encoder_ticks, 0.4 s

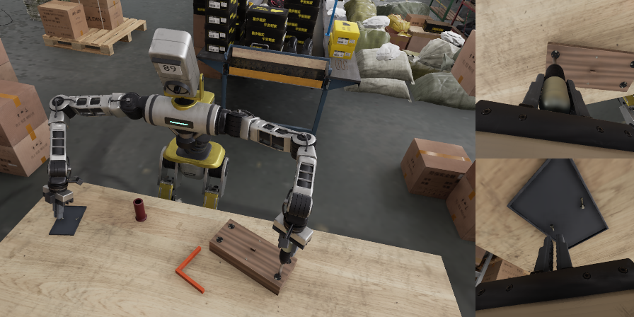R joints 57 82 -81 108 -119 55 -129, 415 -422 39, 33 -8 -94, 25 97 1, 7. L joints 111 65 -110 71 -82 92 -25, 473 483 227, 0 0 -100, -49 -87 0, 36. Torso joints 383. Base. Camera 1074 384 1077, -75 -11 -65, -20 98 7
2693,2981,1122,3278,695,2668,576,7,3311,2789,797,2852,1117,3097,1761,36,383,0,0,2048

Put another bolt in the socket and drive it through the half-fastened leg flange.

2694,2980,1123,3278,696,2670,576,9,3305,2791,796,2852,1120,3089,1759,26,382,0,0,2048
